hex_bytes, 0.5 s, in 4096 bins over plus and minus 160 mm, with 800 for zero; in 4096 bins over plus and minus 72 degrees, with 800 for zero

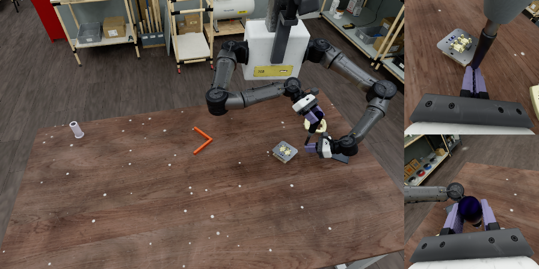R 477 803 792, 59 42 -69, -76 0 -65, 37. L 494 1005 784, -83 47 31, 35 0 94, 3. Base. Camera 1824, -2 75 66, 100 2 0

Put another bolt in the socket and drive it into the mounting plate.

800800800800800800B5C8078538079CA7F7716FFF800800800
